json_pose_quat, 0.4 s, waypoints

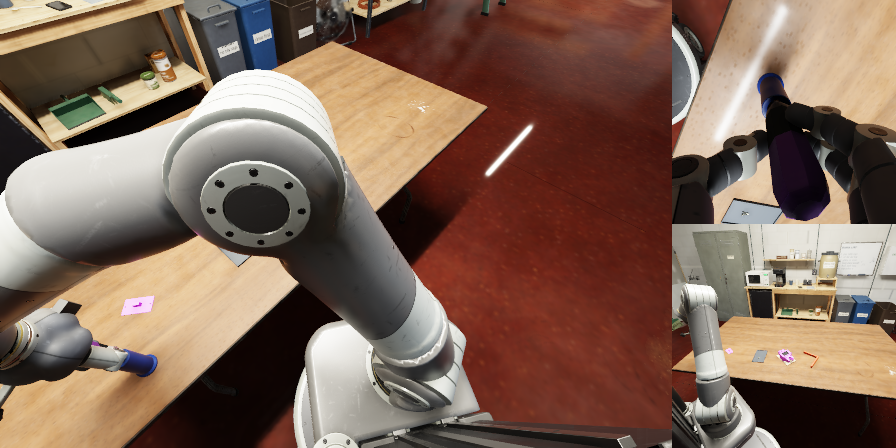R 191 558 168, 16 10 -98, 45 88 16, 22, tips 0 -23 173, 30 10 175, 0 22 179, -30 99 175. Base. Camera 10 143 722, 56 -11 -82, -19 -98 0
{"arm": {"position": [0.191, 0.558, 0.168], "rotation": [0.066, 0.238, 0.967, 0.068], "gripper": 0.022, "thumb": [0.000, -0.023, 0.173], "index": [0.030, 0.010, 0.175], "middle": [0.000, 0.022, 0.179], "ring": [-0.030, 0.099, 0.175]}, "base": [0.000, 0.000, 0.000]}

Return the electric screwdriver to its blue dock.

{"arm": {"position": [0.191, 0.558, 0.164], "rotation": [0.066, 0.238, 0.967, 0.069], "gripper": 0.007, "thumb": [0.000, -0.002, 0.163], "index": [0.030, -0.001, 0.170], "middle": [0.000, 0.000, 0.171]}, "base": [0.000, 0.000, 0.001]}
